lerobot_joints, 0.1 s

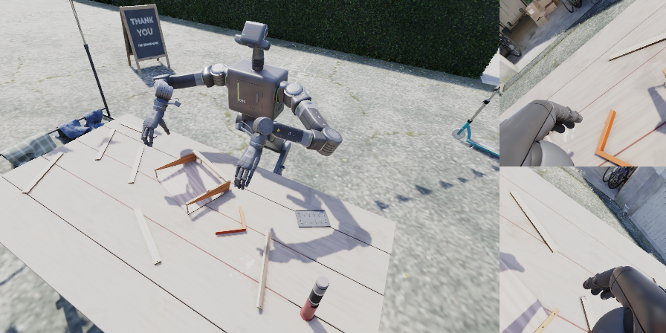R joints 71 58 -58 113 58 -83 53, 502 -256 217, -3 7 -100, 100 -5 -4, 96, tips 15 -12 123, 21 106 124, 4 106 125, -13 107 122, -28 104 102. L joints 73 53 -59 113 54 -85 52, 514 231 221, 0 0 -100, -100 0 0, 96, tips 15 12 123, 21 -106 124, 4 -106 125, -13 -107 122, -28 -104 102. Torso joints 272. Base. Camera 1210 611 948, -68 -35 -65, -50 87 5
{"right_j1.pos": 71.1, "right_j2.pos": 58.0, "right_j3.pos": -57.5, "right_j4.pos": 113.3, "right_j5.pos": 58.4, "right_j6.pos": -82.5, "right_j7.pos": 53.2, "right_grip.pos": 100, "right_thumb_x.pos": 15.0, "right_thumb_y.pos": -12.0, "right_thumb_z.pos": 123.1, "right_index_x.pos": 21.1, "right_index_y.pos": 105.7, "right_index_z.pos": 124.2, "right_middle_x.pos": 4.0, "right_middle_y.pos": 106.2, "right_middle_z.pos": 125.3, "right_ring_x.pos": -12.5, "right_ring_y.pos": 106.7, "right_ring_z.pos": 121.6, "right_little_x.pos": -28.2, "right_little_y.pos": 104.4, "right_little_z.pos": 102.2, "left_j1.pos": 72.9, "left_j2.pos": 52.6, "left_j3.pos": -59.1, "left_j4.pos": 112.6, "left_j5.pos": 54.0, "left_j6.pos": -85.4, "left_j7.pos": 51.8, "left_grip.pos": 100, "left_thumb_x.pos": 15.0, "left_thumb_y.pos": 12.0, "left_thumb_z.pos": 123.1, "left_index_x.pos": 21.1, "left_index_y.pos": -105.7, "left_index_z.pos": 124.2, "left_middle_x.pos": 4.0, "left_middle_y.pos": -106.2, "left_middle_z.pos": 125.3, "left_ring_x.pos": -12.6, "left_ring_y.pos": -106.9, "left_ring_z.pos": 121.5, "left_little_x.pos": -28.2, "left_little_y.pos": -104.4, "left_little_z.pos": 102.2, "t1.pos": 272.2, "forward.pos": 0.0, "left.pos": 0.0, "turn_left.pos": 0.0}

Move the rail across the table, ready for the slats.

{"right_j1.pos": 74.0, "right_j2.pos": 54.2, "right_j3.pos": -61.4, "right_j4.pos": 113.0, "right_j5.pos": 55.2, "right_j6.pos": -83.9, "right_j7.pos": 53.6, "right_grip.pos": 100, "right_thumb_x.pos": 14.9, "right_thumb_y.pos": -11.9, "right_thumb_z.pos": 123.1, "right_index_x.pos": 21.1, "right_index_y.pos": 105.6, "right_index_z.pos": 124.2, "right_middle_x.pos": 3.9, "right_middle_y.pos": 106.2, "right_middle_z.pos": 125.3, "right_ring_x.pos": -12.6, "right_ring_y.pos": 106.7, "right_ring_z.pos": 121.6, "right_little_x.pos": -28.2, "right_little_y.pos": 104.3, "right_little_z.pos": 102.2, "left_j1.pos": 72.5, "left_j2.pos": 52.7, "left_j3.pos": -59.3, "left_j4.pos": 112.6, "left_j5.pos": 53.7, "left_j6.pos": -85.1, "left_j7.pos": 51.9, "left_grip.pos": 100, "left_thumb_x.pos": 15.0, "left_thumb_y.pos": 12.0, "left_thumb_z.pos": 123.1, "left_index_x.pos": 21.1, "left_index_y.pos": -105.7, "left_index_z.pos": 124.2, "left_middle_x.pos": 4.0, "left_middle_y.pos": -106.2, "left_middle_z.pos": 125.3, "left_ring_x.pos": -12.5, "left_ring_y.pos": -106.9, "left_ring_z.pos": 121.5, "left_little_x.pos": -28.2, "left_little_y.pos": -104.4, "left_little_z.pos": 102.2, "t1.pos": 275.3, "forward.pos": 0.0, "left.pos": 0.0, "turn_left.pos": 0.0}
